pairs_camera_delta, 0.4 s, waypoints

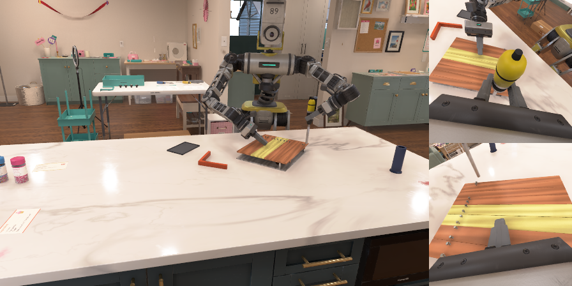R 243 -2 1504, 76 64 -3, -30 32 -90, 0. L 445 -121 1452, -66 45 60, 54 -27 80, 32. Base. Camera 559, 2 -94 -34

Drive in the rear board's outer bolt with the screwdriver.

R: position x=+0 y=+2 z=+1 rotation rx=+0.3 ry=-0.6 rz=+0.5 grip=+1 | L: position x=+1 y=+1 z=+0 rotation rx=+0.0 ry=+0.0 rz=+0.1 grip=-10 | base forward=+0 left=+0 turn_left=+0.0
